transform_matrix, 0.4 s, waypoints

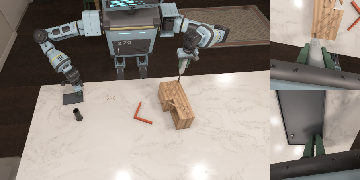R 296 -410 15, 0 -1 -100, -94 -34 0, 7. L 371 296 322, 0 -3 -100, 0 -100 3, 32. Base. Camera 1159 -60 1166, -60 4 -80, 8 100 -1
right matrix: 0.341 -0.940 0.003 0.296 -0.940 -0.341 -0.009 -0.410 0.009 0.000 -1.000 0.015; gripper: 0.007
left matrix: 1.000 0.002 0.004 0.371 0.002 -0.999 -0.033 0.296 0.004 0.033 -0.999 0.322; gripper: 0.032
base: 0.000 0.000 0.000

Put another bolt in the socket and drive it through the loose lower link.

right matrix: 0.341 -0.940 0.006 0.296 -0.940 -0.341 -0.010 -0.410 0.011 -0.002 -1.000 0.014
left matrix: 1.000 0.002 0.006 0.371 0.002 -1.000 -0.007 0.290 0.006 0.007 -1.000 0.322; gripper: 0.001
